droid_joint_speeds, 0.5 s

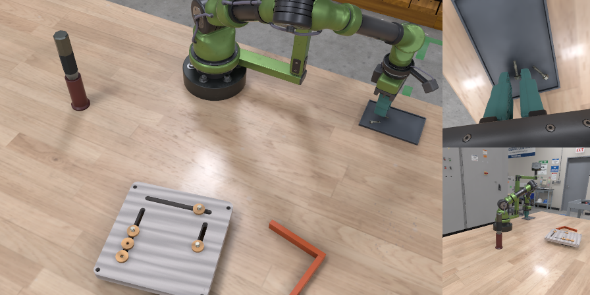R joints -56 55 62 99 -76 73 -146, -66 438 29, 0 0 -100, 99 -12 0, 15. Camera 917 466 957, -57 -28 -77, -44 90 1

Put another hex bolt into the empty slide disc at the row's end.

[0.00, 0.07, -0.01, 0.00, -0.07, -0.02, 0.05, 0.84]
